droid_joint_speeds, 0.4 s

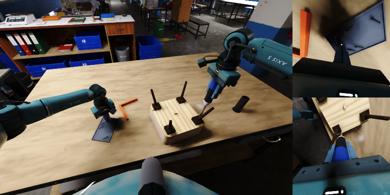R joints 87 48 -80 90 -92 98 -58, 508 -261 251, 0 1 -100, 98 17 0, 31. L joints 64 36 -86 72 -106 73 -101, 527 241 15, 0 0 -100, -68 74 0, 2. Torso joints 412. Base. Head 2 43. Camera 112 3 585, 73 3 -68, 4 -100 0

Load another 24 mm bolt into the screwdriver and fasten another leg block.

[-0.04, 0.00, -0.01, -0.02, -0.02, -0.04, -0.02, 1.00, 0.00, -0.01, 0.00, -0.01, 0.00, 0.00, 0.00, 0.97, 0.000, 0.000, 0.000, 0.000, 0.00, 0.00]
